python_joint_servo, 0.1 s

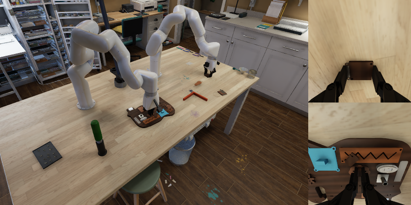R joints 31 18 4 128 -2 34 43, 450 -58 44, 0 0 -100, -11 -99 0, 7. L joints -25 25 -24 125 18 33 16, 380 697 24, 0 0 -100, 98 -22 0, 55. Camera 1099 -630 826, -57 53 -63, 66 75 2
right.servo_j([0.543, 0.319, 0.065, 2.226, -0.036, 0.592, 0.747])
right.gripper.move(0.007)
left.servo_j([-0.432, 0.430, -0.418, 2.178, 0.314, 0.581, 0.273])
left.gripper.move(0.055)

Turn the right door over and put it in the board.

right.servo_j([0.543, 0.321, 0.065, 2.226, -0.037, 0.590, 0.748])
right.gripper.move(0.022)
left.gripper.move(0.044)
